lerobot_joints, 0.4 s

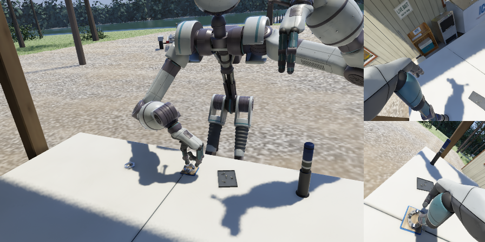R joints 55 27 -44 110 61 -82 -32, 579 18 56, 0 -5 -100, 6 100 -5, 13, tips 21 33 154, 23 79 155, 8 54 93. L joints 81 64 -17 123 72 -107 39, 590 377 508, 0 0 -100, -100 0 0, 119, tips 21 14 152, 30 -130 154, 6 -130 154. Torso joints 470. Base. Camera 1448 436 675, -81 -43 -39, -43 90 -8
{"right_j1.pos": 55.4, "right_j2.pos": 26.8, "right_j3.pos": -44.2, "right_j4.pos": 109.6, "right_j5.pos": 61.2, "right_j6.pos": -81.8, "right_j7.pos": -32.3, "right_grip.pos": 11, "right_thumb_x.pos": 21.4, "right_thumb_y.pos": 33.3, "right_thumb_z.pos": 153.6, "right_index_x.pos": 23.2, "right_index_y.pos": 79.2, "right_index_z.pos": 154.8, "right_middle_x.pos": 8.1, "right_middle_y.pos": 54.5, "right_middle_z.pos": 93.3, "left_j1.pos": 80.9, "left_j2.pos": 64.4, "left_j3.pos": -16.8, "left_j4.pos": 123.2, "left_j5.pos": 72.0, "left_j6.pos": -106.8, "left_j7.pos": 38.7, "left_grip.pos": 100, "left_thumb_x.pos": 21.4, "left_thumb_y.pos": 13.5, "left_thumb_z.pos": 151.9, "left_index_x.pos": 29.9, "left_index_y.pos": -129.6, "left_index_z.pos": 153.6, "left_middle_x.pos": 5.8, "left_middle_y.pos": -130.1, "left_middle_z.pos": 154.5, "t1.pos": 469.7, "forward.pos": 0.0, "left.pos": 0.0, "turn_left.pos": 0.0}

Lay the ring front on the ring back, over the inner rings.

{"right_j1.pos": 56.1, "right_j2.pos": 26.6, "right_j3.pos": -44.0, "right_j4.pos": 109.3, "right_j5.pos": 61.8, "right_j6.pos": -82.3, "right_j7.pos": -32.1, "right_grip.pos": 9, "right_thumb_x.pos": 21.3, "right_thumb_y.pos": 35.7, "right_thumb_z.pos": 153.5, "right_index_x.pos": 22.9, "right_index_y.pos": 79.6, "right_index_z.pos": 154.8, "right_middle_x.pos": 8.1, "right_middle_y.pos": 54.4, "right_middle_z.pos": 93.4, "left_j1.pos": 80.8, "left_j2.pos": 64.4, "left_j3.pos": -16.8, "left_j4.pos": 123.2, "left_j5.pos": 72.0, "left_j6.pos": -106.7, "left_j7.pos": 38.7, "left_grip.pos": 100, "left_thumb_x.pos": 21.4, "left_thumb_y.pos": 13.5, "left_thumb_z.pos": 151.9, "left_index_x.pos": 30.0, "left_index_y.pos": -129.6, "left_index_z.pos": 153.6, "left_middle_x.pos": 5.8, "left_middle_y.pos": -130.1, "left_middle_z.pos": 154.5, "t1.pos": 469.7, "forward.pos": 0.1, "left.pos": 0.1, "turn_left.pos": 0.0}
